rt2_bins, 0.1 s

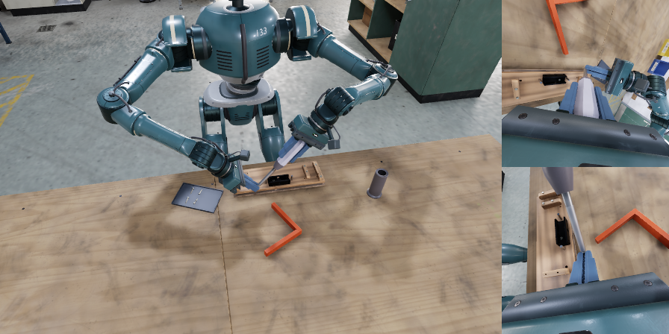R 481 -26 77, 0 67 -75, 100 0 0, 2. L 480 73 191, 0 -60 -80, 0 -80 60, 29. Base. Camera 1138 -128 819, -70 10 -70, 16 99 -2

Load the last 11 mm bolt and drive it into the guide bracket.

0 128 128 128 128 128 128 255 128 127 126 128 128 128 254 128 128 128
